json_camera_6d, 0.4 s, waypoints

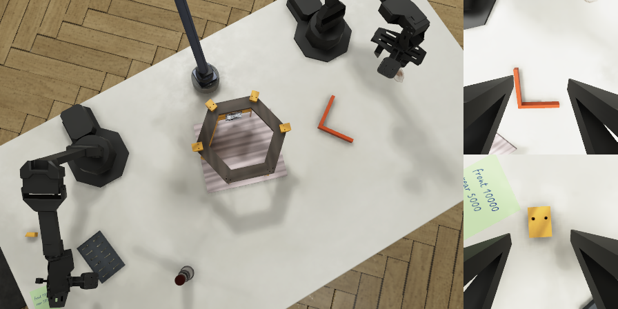R -564 399 1306, -41 17 90, 0 -98 19, 48. L 466 -286 1222, -1 18 98, 86 50 -8, 44. Camera 1414, 0 -19 -98
{"right": {"position": [-0.564, 0.399, 1.306], "rotation": [-0.912, -0.075, -0.403, -0.002, -0.982, 0.187], "gripper": 0.048}, "left": {"position": [0.466, -0.286, 1.222], "rotation": [0.504, -0.848, 0.165, 0.864, 0.498, -0.079], "gripper": 0.044}}

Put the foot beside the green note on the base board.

{"right": {"position": [-0.583, 0.407, 1.345], "rotation": [-0.909, -0.072, -0.411, -0.005, -0.983, 0.184], "gripper": 0.035}, "left": {"position": [0.466, -0.286, 1.222], "rotation": [0.505, -0.847, 0.164, 0.863, 0.499, -0.080], "gripper": 0.044}}
